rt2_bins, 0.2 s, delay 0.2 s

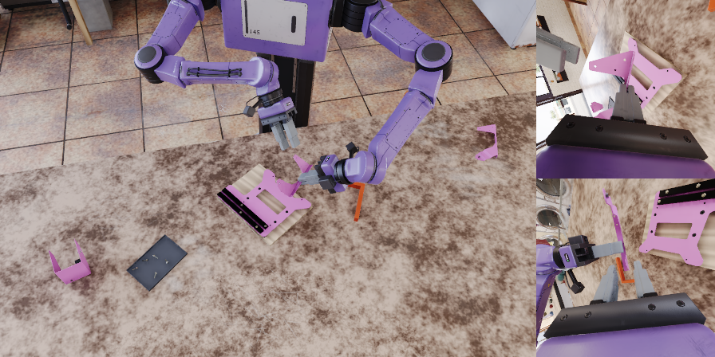R 468 125 973, 49 51 -71, -12 -77 -63, 30. L 535 184 913, -11 -77 -63, 27 59 -76, 1. Base. Camera 1251 250 1932, -56 -13 -82, -23 97 0

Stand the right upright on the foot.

0 133 134 120 128 128 129 174 128 128 128 128 128 128 255 128 128 128
